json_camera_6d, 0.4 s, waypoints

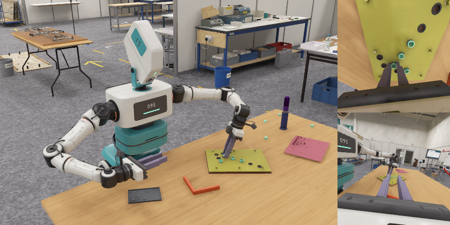R -29 195 1447, 79 -24 56, 61 30 -74, 26. L 306 223 1787, -29 90 33, 13 38 -92, 18. Base. Camera 925, -2 -92 -38
{"right": {"position": [-0.029, 0.195, 1.447], "rotation": [-0.016, -0.924, -0.383, 0.607, 0.296, -0.737], "gripper": 0.026}, "left": {"position": [0.306, 0.223, 1.787], "rotation": [0.947, 0.224, 0.229, 0.131, 0.379, -0.916], "gripper": 0.018}, "base": [0.000, 0.000, 0.000]}

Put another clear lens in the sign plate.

{"right": {"position": [-0.029, 0.195, 1.447], "rotation": [-0.015, -0.924, -0.383, 0.607, 0.296, -0.737], "gripper": 0.026}, "left": {"position": [0.306, 0.227, 1.787], "rotation": [0.976, 0.113, 0.184, 0.129, 0.375, -0.918], "gripper": 0.001}, "base": [0.000, 0.000, 0.000]}
